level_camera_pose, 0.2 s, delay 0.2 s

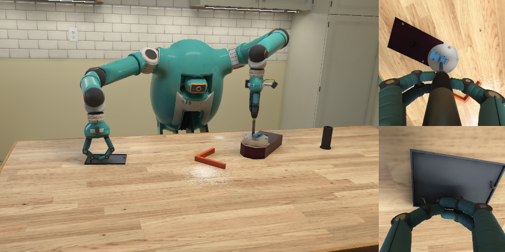R -312 515 1279, 8 99 -11, 96 -5 27, 0, tips 0 -5 128, 12 5 130, -12 5 130. L 273 353 1440, 2 100 0, -13 1 -99, 19, tips 0 20 128, 12 -18 129, -12 -15 129. Base. Camera 527, 1 28 96, 100 -4 0
R422629570508599489596495527000t500500500i500500500m500500500 L568588610502600500487501401019t500500500i500500500m500500500 B500500500

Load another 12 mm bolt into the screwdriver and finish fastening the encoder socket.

R422628569508599489596495528000t500502499i500499499m500499499 L568590610503600501487501401004t500486493i500513495m500508498
